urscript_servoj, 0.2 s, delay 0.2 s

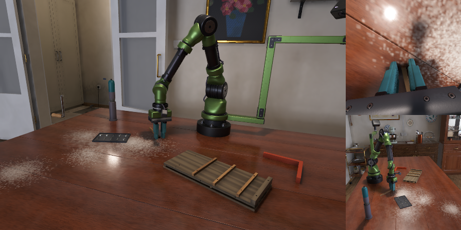R joints 13 24 -39 135 23 34 51, 192 -218 12, 0 -1 -100, 69 -72 1, 23. Camera 1030 119 371, -91 -30 -27, -32 95 3
servoj([0.2240, 0.4272, -0.6795, 2.3542, 0.4056, 0.5849, 0.8881])
rq_move(192)

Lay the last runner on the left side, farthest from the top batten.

rq_move(214)
